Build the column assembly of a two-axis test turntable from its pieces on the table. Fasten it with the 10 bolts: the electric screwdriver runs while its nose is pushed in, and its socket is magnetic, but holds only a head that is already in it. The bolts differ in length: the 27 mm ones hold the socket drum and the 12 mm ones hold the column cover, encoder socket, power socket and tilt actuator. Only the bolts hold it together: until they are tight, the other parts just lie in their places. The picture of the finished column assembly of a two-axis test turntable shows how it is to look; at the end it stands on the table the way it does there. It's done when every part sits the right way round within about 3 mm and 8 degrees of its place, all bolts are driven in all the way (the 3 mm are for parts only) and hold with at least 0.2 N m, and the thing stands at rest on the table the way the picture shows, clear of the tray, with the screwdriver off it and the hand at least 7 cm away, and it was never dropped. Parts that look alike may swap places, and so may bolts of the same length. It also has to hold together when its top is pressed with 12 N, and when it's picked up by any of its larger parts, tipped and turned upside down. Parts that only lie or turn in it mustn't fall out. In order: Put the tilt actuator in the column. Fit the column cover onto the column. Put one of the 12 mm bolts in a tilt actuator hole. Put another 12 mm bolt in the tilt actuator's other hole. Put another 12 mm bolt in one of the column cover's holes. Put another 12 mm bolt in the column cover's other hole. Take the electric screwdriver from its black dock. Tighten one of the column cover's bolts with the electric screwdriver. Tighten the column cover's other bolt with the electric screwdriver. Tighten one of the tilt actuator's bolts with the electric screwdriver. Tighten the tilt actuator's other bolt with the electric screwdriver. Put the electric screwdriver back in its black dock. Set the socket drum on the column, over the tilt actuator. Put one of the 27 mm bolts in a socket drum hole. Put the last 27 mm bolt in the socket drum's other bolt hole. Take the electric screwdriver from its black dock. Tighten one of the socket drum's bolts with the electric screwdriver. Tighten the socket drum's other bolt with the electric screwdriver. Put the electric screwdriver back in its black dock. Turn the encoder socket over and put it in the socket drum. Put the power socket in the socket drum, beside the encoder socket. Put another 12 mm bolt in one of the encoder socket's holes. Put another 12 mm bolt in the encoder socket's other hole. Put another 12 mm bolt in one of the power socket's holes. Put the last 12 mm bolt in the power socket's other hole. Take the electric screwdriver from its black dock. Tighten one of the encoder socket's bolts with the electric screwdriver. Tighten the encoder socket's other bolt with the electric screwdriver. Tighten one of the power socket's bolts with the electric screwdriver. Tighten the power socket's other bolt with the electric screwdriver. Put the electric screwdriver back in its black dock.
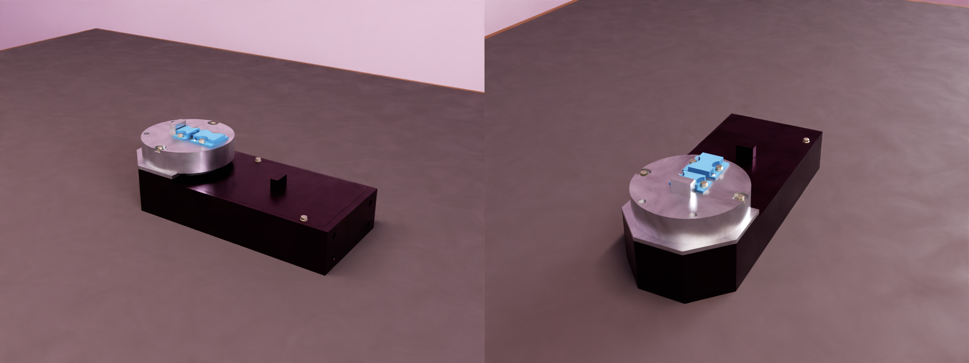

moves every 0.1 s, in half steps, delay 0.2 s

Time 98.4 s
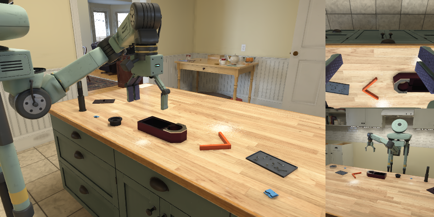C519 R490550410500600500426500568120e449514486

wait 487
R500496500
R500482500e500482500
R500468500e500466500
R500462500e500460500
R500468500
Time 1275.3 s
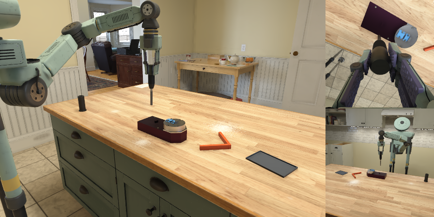C519 R492539495499600500596501472029e407501513

R567526450
R556524458
R541520468
R525516480
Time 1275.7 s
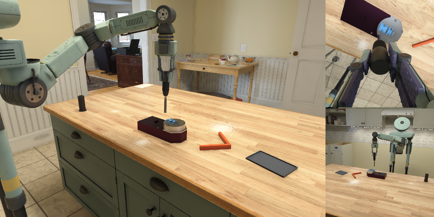C519 R507545485499600500596501472029e421503507

R514510492
R508508497
R503504498
hold
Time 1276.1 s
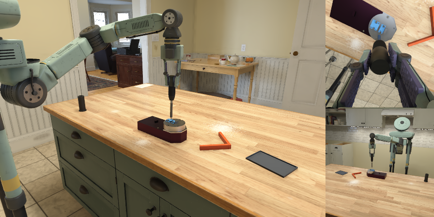C519 R511548482500600500596500472029e425504506

hold
R498498501
hold
hold
hold
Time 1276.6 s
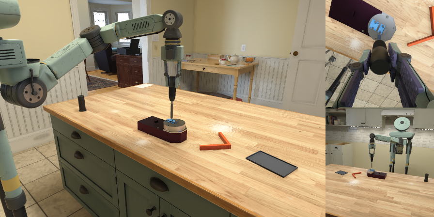C519 R511548482500600500596500472029e425504506

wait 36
R500500500
R502506503
R505514506
R507516509
R505516509
R502512506
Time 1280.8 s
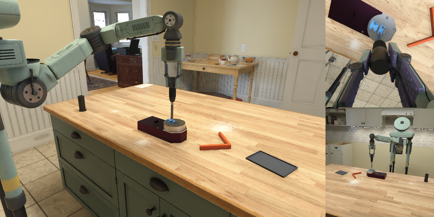C519 R511550482500600500596500472029e426506506

R498508501
R500504500
R498504501
R498506501
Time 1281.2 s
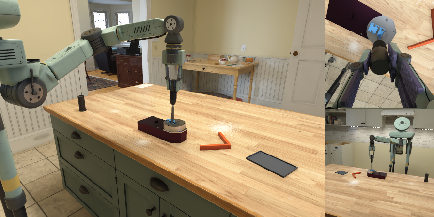C519 R512553483500600500596500472029e426507507

R498508501
R500506500
R500510500e504512505
R500512500
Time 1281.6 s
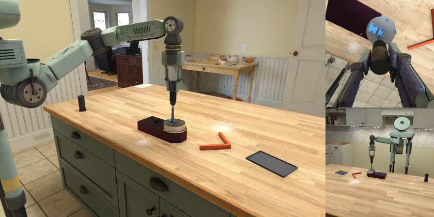C519 R512554484500600500596500472029e425507507

hold
R500510500
hold
hold
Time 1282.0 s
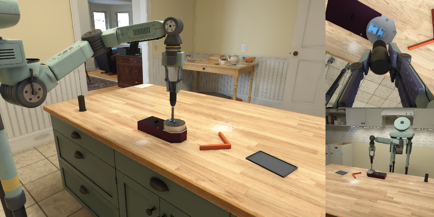C519 R512554483500600500596500473029e426508508

hold
hold
R500510500
hold
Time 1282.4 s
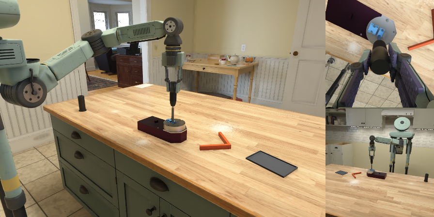C519 R512554483500600500596500472029e426508508

hold
hold
R500510500
hold
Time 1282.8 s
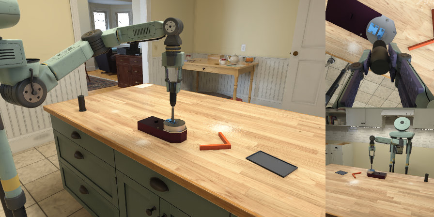C519 R512555483500600501596500472029e426508508

hold
hold
hold
hold
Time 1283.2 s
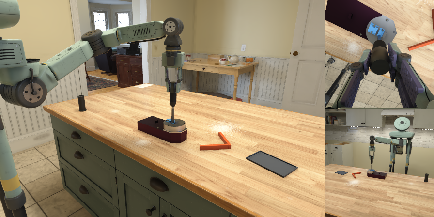C519 R512555483500600501596500472029e426509508

hold
hold
hold
hold
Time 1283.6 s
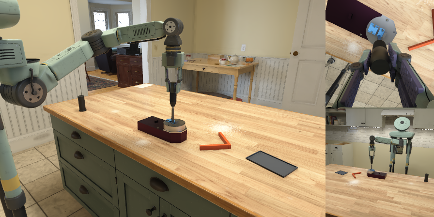C519 R512555483500600501596500472029e426509508

hold
hold
R502508499
hold
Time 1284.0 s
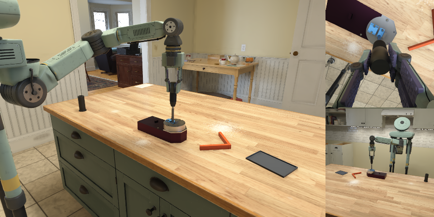C519 R512555483500600501596500472029e426509508

hold
R500508500
hold
hold
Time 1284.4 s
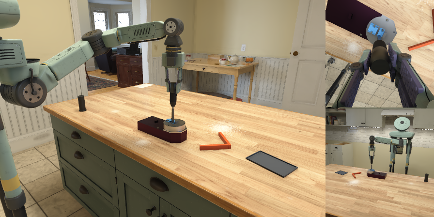C519 R512555483500600501596500472029e426509508

R500508500
R500510500
hold
hold
